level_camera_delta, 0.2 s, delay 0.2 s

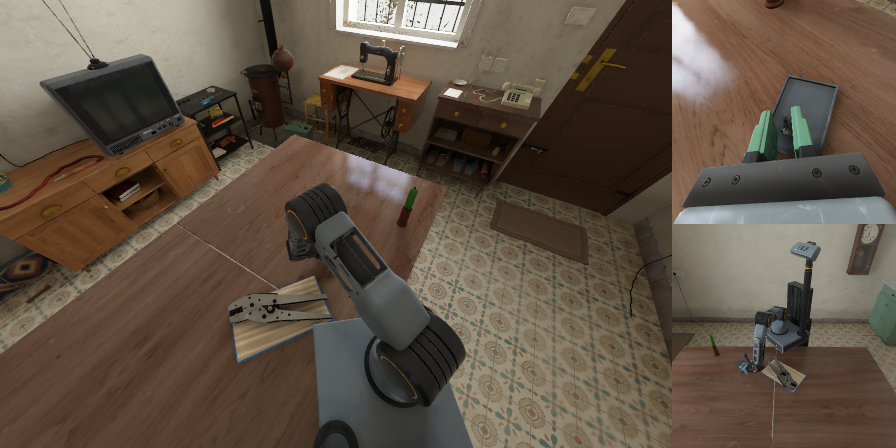R 13 745 476, 76 52 39, 46 -1 -89, 21. Base. Camera 779, 0 78 62, 100 0 0

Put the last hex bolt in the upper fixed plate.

R500508500501501500500 B500500500
